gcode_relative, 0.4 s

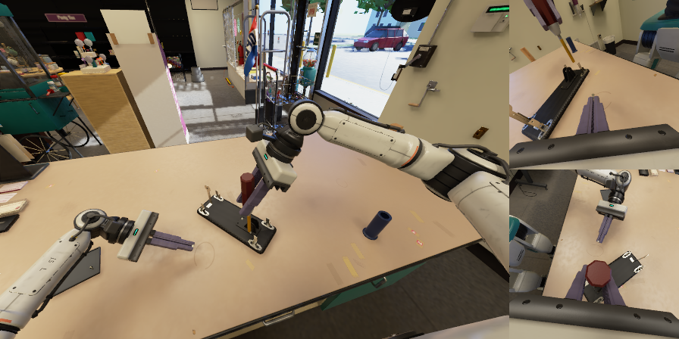R 434 -64 216, -1 50 -87, 100 1 0, 30. L 449 113 50, -21 -85 -49, -91 35 -22, 2. Base. Head -14 40. Camera 153 -21 571, 75 -19 -64, -25 -97 0

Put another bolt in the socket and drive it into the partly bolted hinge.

T1 G91 G1 X0.0 Y0.0 Z0.0 A0.0 B0.0 C0.0 S0.1
T2 G91 G1 X-9.3 Y-75.9 Z3.8 A-10.2 B13.2 C2.7 S0.0
